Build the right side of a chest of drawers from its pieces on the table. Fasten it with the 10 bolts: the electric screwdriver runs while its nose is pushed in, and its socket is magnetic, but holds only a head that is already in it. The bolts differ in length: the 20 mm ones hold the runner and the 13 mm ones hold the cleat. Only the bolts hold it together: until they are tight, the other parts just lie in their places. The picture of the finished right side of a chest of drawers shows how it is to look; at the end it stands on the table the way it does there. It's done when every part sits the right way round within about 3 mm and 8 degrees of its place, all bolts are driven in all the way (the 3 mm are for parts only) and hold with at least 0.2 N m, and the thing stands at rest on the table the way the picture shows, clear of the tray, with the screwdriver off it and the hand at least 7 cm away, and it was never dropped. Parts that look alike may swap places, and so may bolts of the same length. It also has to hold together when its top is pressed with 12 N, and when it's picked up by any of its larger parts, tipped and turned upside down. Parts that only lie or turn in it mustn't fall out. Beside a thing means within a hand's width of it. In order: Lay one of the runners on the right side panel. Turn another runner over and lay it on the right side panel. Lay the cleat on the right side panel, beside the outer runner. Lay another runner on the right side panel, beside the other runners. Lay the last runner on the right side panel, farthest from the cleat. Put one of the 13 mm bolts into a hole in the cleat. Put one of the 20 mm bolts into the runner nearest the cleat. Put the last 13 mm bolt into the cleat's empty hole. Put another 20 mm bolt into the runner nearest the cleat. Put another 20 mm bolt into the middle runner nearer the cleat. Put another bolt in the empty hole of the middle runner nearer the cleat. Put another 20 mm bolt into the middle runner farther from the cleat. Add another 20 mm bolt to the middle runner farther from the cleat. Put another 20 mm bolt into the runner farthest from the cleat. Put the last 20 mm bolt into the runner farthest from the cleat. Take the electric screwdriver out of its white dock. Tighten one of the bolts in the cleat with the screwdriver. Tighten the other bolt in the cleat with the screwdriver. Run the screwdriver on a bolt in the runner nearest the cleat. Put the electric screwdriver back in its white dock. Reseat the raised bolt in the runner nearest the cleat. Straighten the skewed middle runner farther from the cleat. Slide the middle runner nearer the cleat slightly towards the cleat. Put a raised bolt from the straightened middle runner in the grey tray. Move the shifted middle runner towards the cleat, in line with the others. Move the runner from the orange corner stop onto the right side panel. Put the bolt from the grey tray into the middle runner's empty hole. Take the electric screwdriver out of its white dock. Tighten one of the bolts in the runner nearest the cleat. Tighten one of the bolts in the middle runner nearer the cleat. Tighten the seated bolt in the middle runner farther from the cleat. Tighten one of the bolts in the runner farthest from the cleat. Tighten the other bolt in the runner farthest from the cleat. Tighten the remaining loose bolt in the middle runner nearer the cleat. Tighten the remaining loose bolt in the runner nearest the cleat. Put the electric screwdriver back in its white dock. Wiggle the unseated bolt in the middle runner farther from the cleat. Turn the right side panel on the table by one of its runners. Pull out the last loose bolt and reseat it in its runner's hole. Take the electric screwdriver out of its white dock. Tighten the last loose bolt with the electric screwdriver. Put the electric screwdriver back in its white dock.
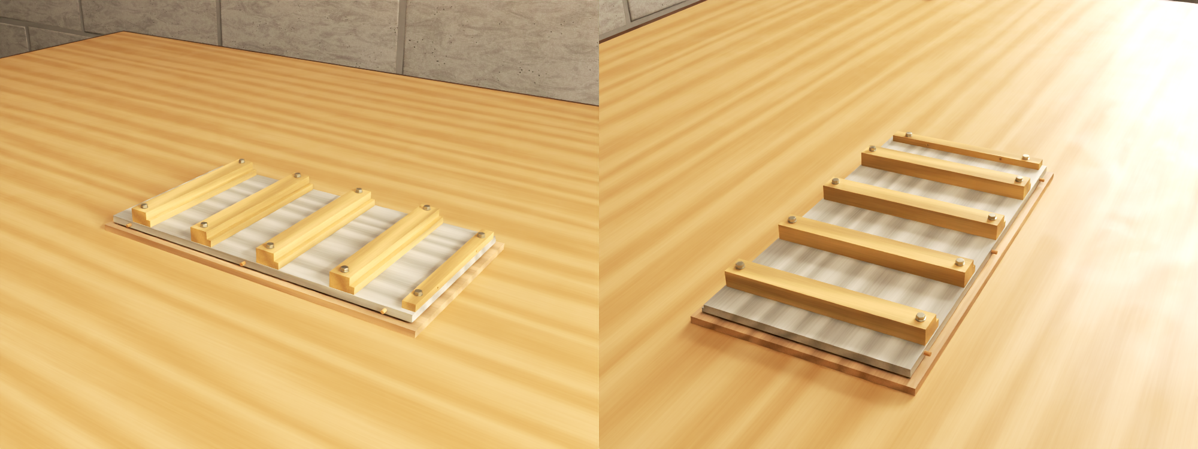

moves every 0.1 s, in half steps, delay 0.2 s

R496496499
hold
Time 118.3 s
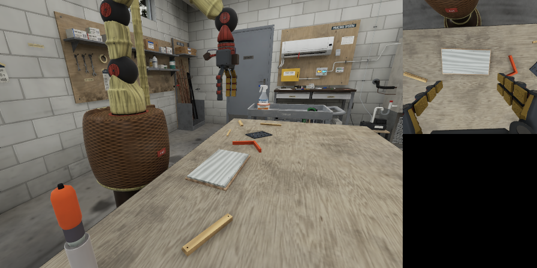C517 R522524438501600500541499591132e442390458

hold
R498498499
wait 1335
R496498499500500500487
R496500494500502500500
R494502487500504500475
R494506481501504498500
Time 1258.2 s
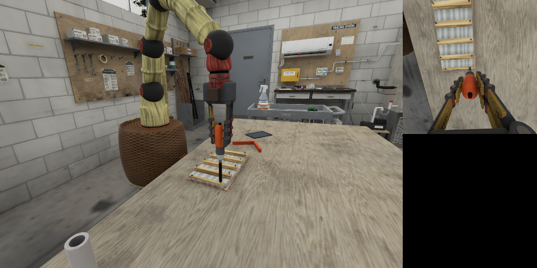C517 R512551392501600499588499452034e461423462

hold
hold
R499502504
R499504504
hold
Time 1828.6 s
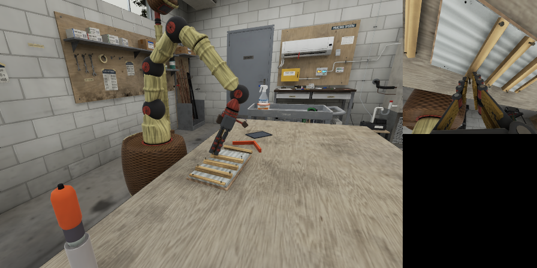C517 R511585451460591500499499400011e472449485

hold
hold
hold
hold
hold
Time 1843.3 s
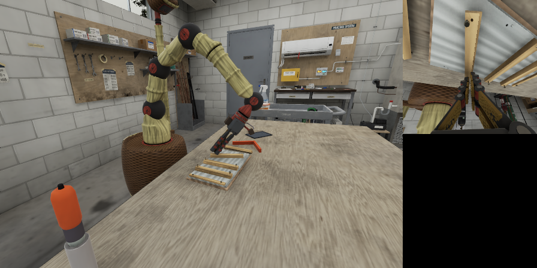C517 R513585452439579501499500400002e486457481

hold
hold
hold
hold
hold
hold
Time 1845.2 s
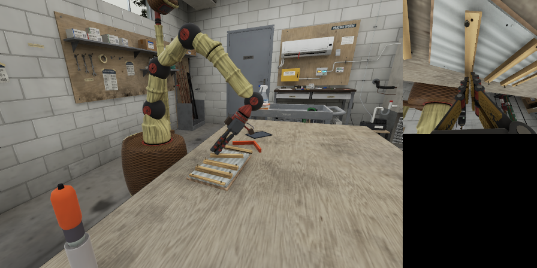C517 R513585452439579501499500400002e486457481

hold
hold
hold
hold
hold
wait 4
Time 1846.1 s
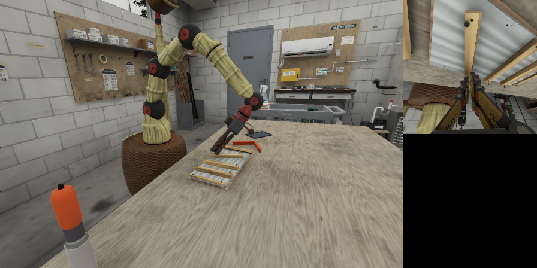C517 R513585452439579500499500400002e486457481

hold
hold
hold
hold
hold
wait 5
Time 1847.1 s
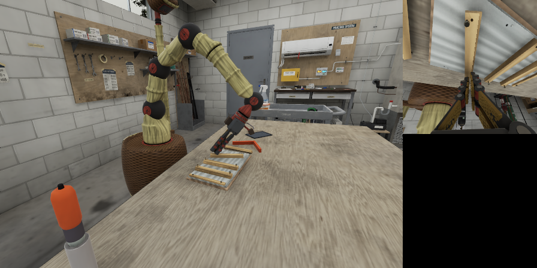C517 R513585452439579500499500400002e486457481

hold
hold
hold
hold
hold
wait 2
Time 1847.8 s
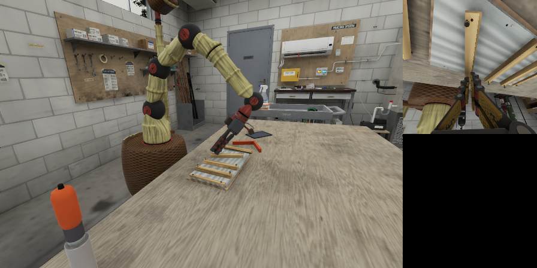C517 R513585452439579500499500400002e486457481

hold
hold
hold
hold
hold
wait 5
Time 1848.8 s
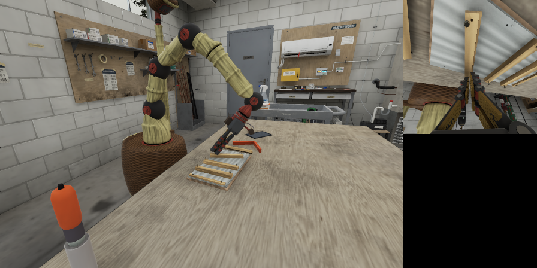C517 R513585452439579500499500400002e486457481

hold
hold
hold
hold
hold
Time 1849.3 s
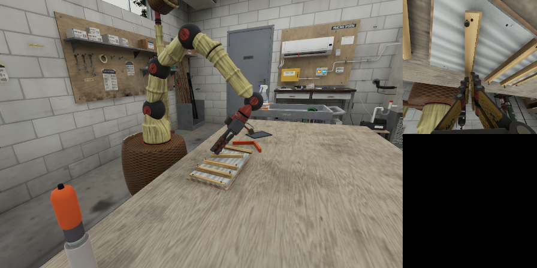C517 R513585452439579500499500400002e486457481

hold
hold
hold
hold
hold
hold
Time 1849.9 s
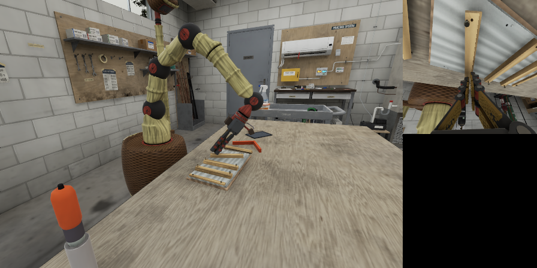C517 R513585452439579500499500400002e486457481

hold
hold
hold
hold
hold
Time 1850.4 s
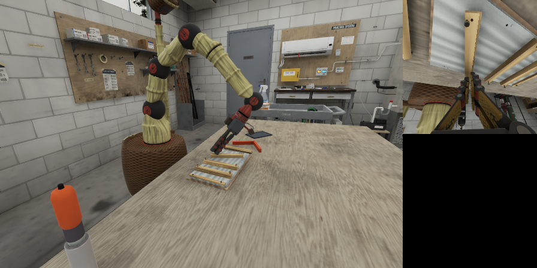C517 R513585452439579500499500400002e486457481

hold
hold
hold
hold
hold
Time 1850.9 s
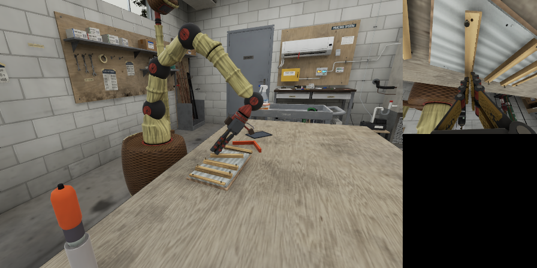C517 R513585452439579500499500400002e486457481

hold
hold
hold
hold
hold
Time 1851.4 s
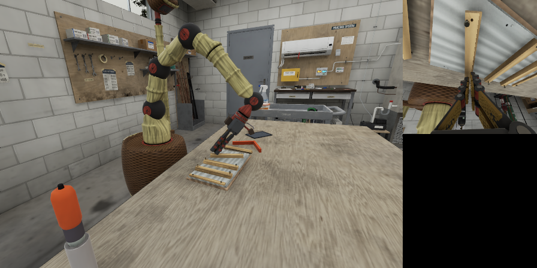C517 R513585452439579500499500400002e486457481

hold
hold
hold
hold
hold
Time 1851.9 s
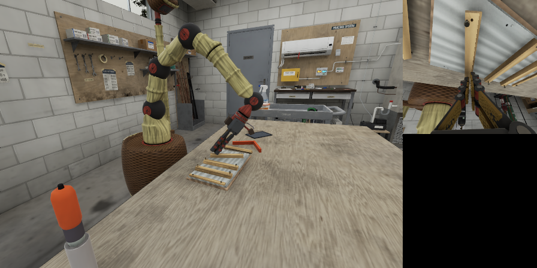C517 R513585452439579500499500400002e486457481

hold
hold
hold
hold
hold
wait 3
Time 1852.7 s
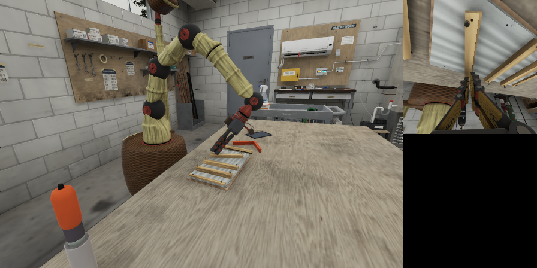C517 R513585452439579500499500400002e486457481

hold
hold
hold
hold
hold
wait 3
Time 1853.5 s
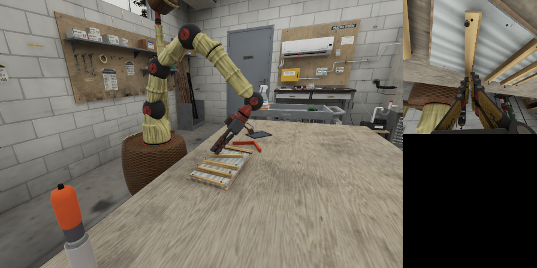C517 R513585452439579500499500400002e486457481

hold
hold
hold
hold
hold
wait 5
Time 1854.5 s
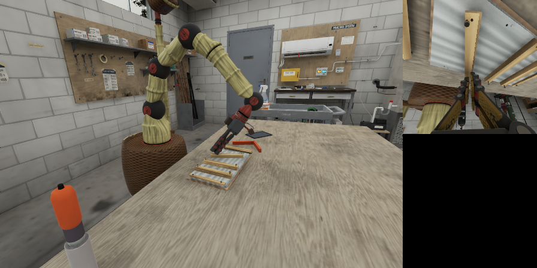C517 R513585452439579500499500400002e486457481

hold
hold
hold
hold
hold
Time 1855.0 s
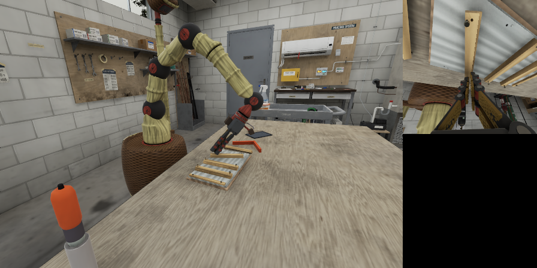C517 R513585452439579500499500400002e486457481

hold
hold
hold
hold
hold
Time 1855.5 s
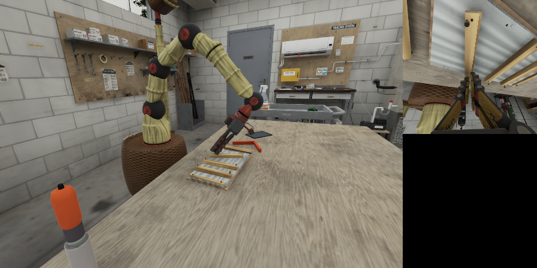C517 R513585452439579500499500400002e486457481

hold
hold
hold
hold
hold
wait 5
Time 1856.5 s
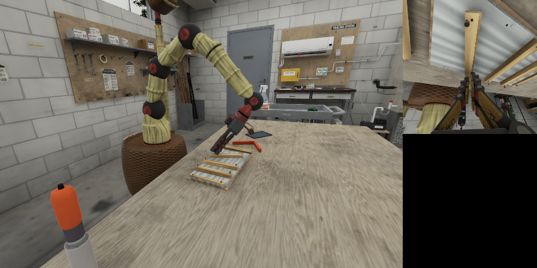C517 R513585452439579500499500400002e486457481

hold
hold
hold
hold
hold
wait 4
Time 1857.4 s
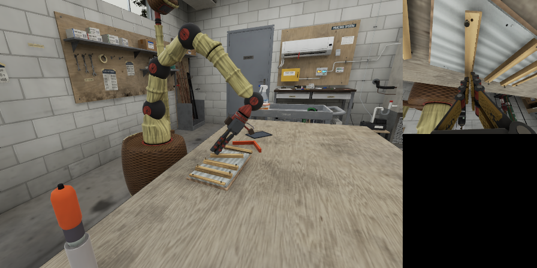C517 R513585452439579500499500400002e486457481

hold
hold
hold
hold
hold
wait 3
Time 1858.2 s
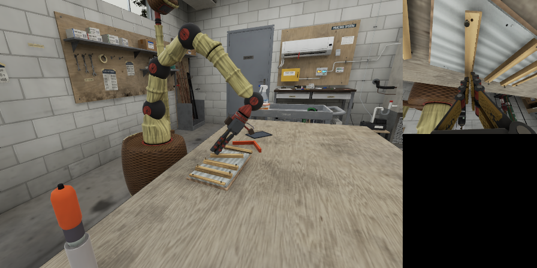C517 R513585452439579500499500400002e486457481

hold
hold
hold
hold
hold
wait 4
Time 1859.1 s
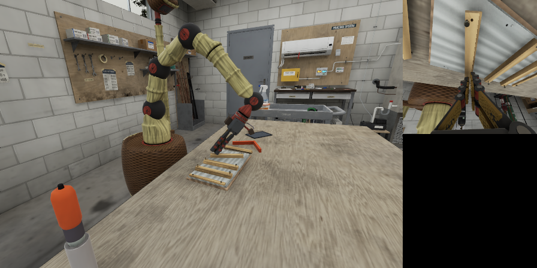C517 R513585452439579500499500400002e486457481

hold
hold
hold
hold
hold
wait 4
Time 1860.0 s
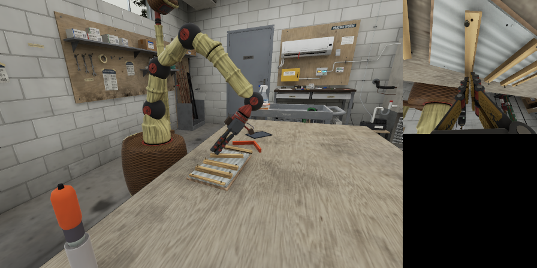C517 R513585452439579500499500400002e486457481

hold
hold
hold
hold
hold
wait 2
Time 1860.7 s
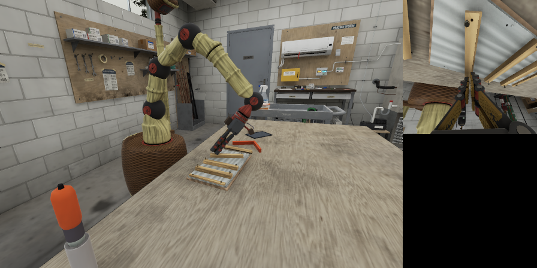C517 R513585452439579500499500400002e486457481

hold
hold
hold
hold
hold
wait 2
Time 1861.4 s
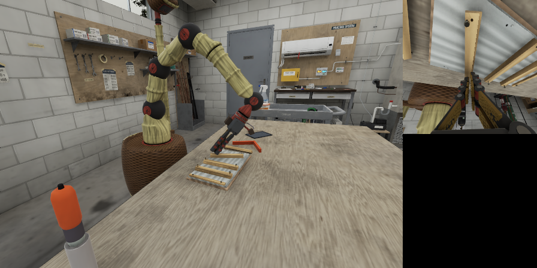C517 R513585452439579500499500400002e486457481

hold
hold
hold
hold
hold
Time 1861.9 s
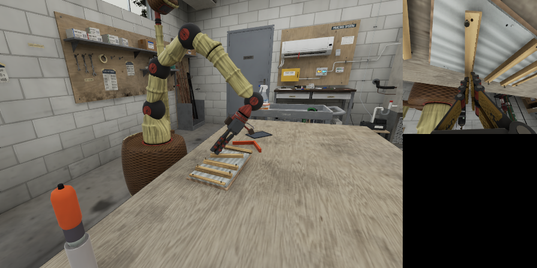C517 R513585452439579500499500400002e486457481

hold
hold
hold
hold
hold
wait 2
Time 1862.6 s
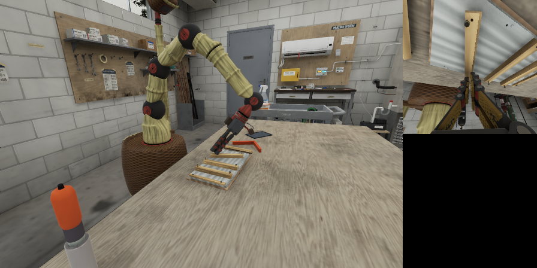C517 R513585452439579500499500400002e486457481

hold
hold
hold
hold
hold
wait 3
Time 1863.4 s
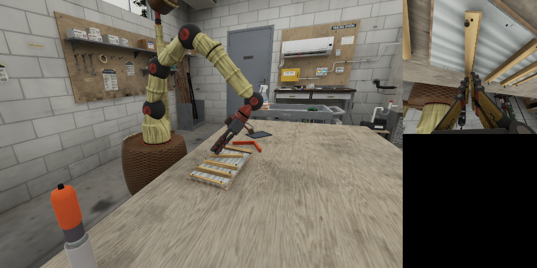C517 R513585452439579500499500400002e486457481

hold
hold
hold
hold
hold
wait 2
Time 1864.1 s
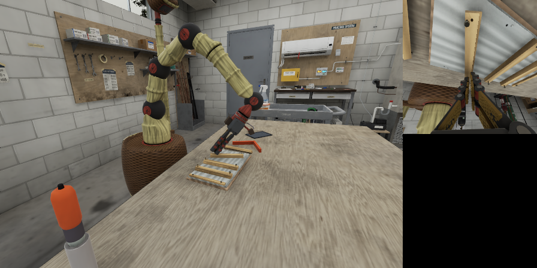C517 R513585452439579500499500400002e486457481

hold
hold
hold
hold
hold
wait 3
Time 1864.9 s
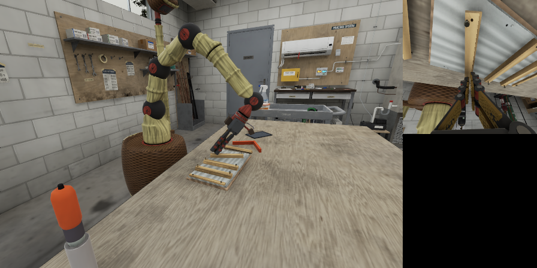C517 R513585452439579500499500400002e486457481

hold
hold
hold
hold
hold
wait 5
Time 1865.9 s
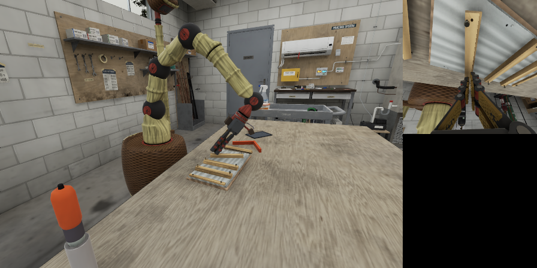C517 R513585452439579500499500400002e486457481

hold
hold
hold
hold
hold
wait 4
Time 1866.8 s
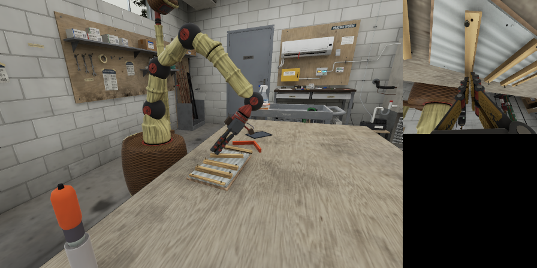C517 R513585452439579500499500400002e486457481

hold
hold
hold
hold
hold
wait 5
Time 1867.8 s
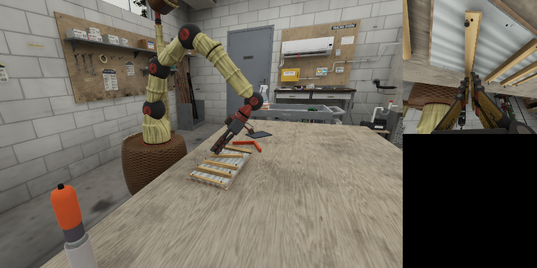C517 R513585452439579500499500400002e486457481

hold
hold
hold
hold
hold
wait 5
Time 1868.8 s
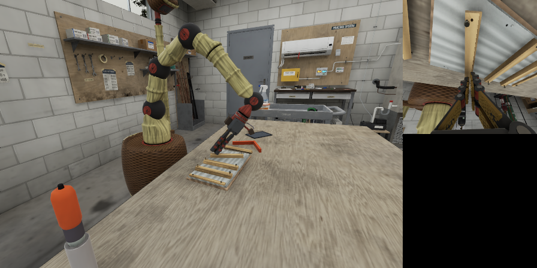C517 R513585452439579500499500400002e486457481

hold
hold
hold
hold
hold
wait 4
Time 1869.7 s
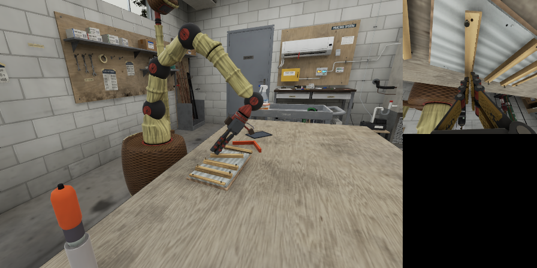C517 R513585452439579500499500400002e486457481

hold
hold
hold
hold
hold
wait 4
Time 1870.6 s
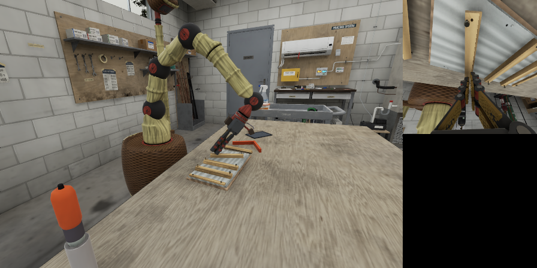C517 R513585452439579500499500400002e486457481

hold
hold
hold
hold
hold
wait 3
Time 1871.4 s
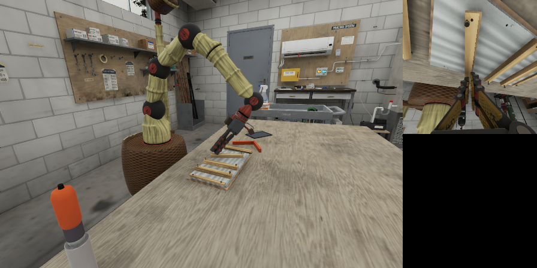C517 R513585452439579500499500400002e486457481

hold
hold
hold
hold
hold
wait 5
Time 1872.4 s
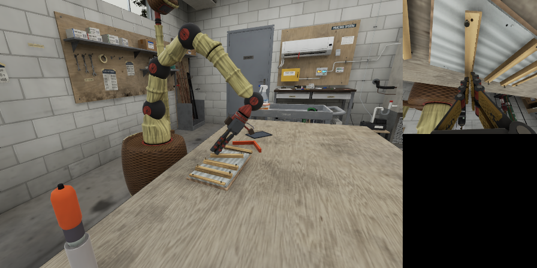C517 R513585452439579500499500400002e486457481

hold
hold
hold
hold
hold
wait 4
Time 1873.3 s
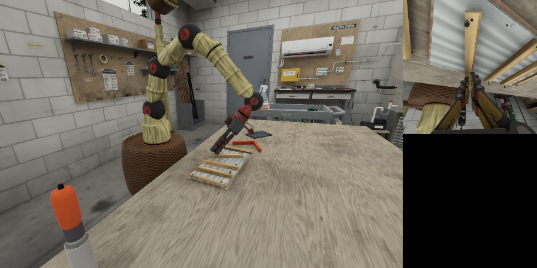C517 R513585452439579500499500400002e486457481

hold
hold
hold
hold
hold
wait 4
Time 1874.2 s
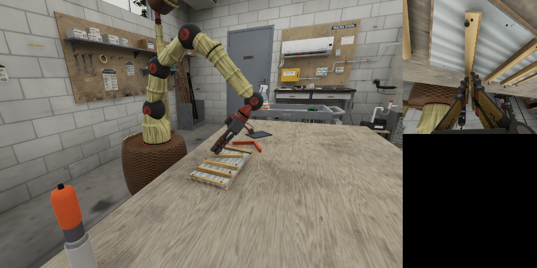C517 R513585452439579500499500400002e486457481

hold
hold
hold
hold
hold
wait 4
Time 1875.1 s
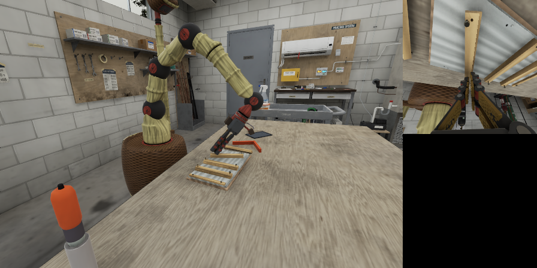C517 R513585452439579500499500400002e486457481

hold
hold
hold
hold
hold
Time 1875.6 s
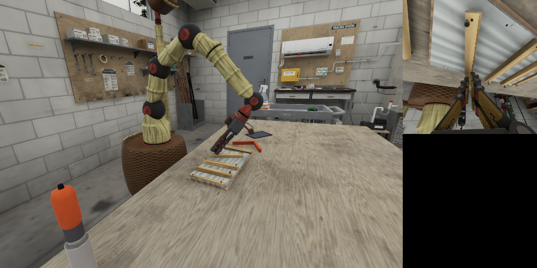C517 R513585452439579500499500400002e486457481

hold
hold
hold
hold
hold
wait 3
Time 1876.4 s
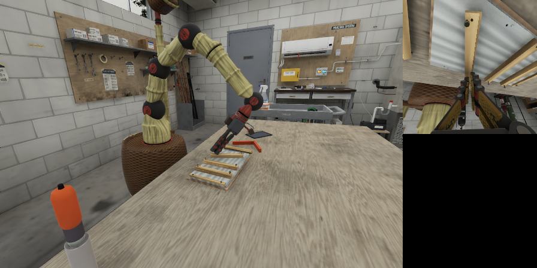C517 R513585452439579500499500400002e486457481

hold
hold
hold
hold
hold
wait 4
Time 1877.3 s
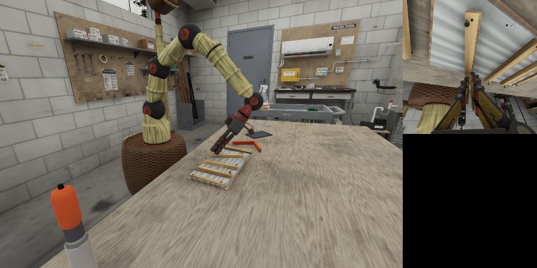C517 R513585452439579500499500400002e486457481

hold
hold
hold
hold
hold
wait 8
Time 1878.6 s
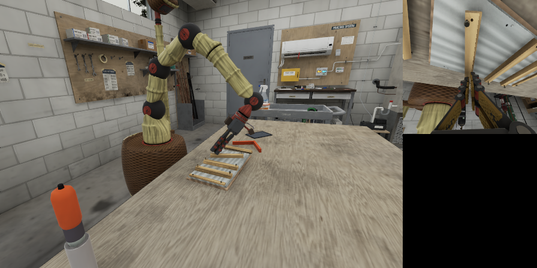C517 R513585452439579500499500400002e486457481

hold
hold
hold
hold
hold
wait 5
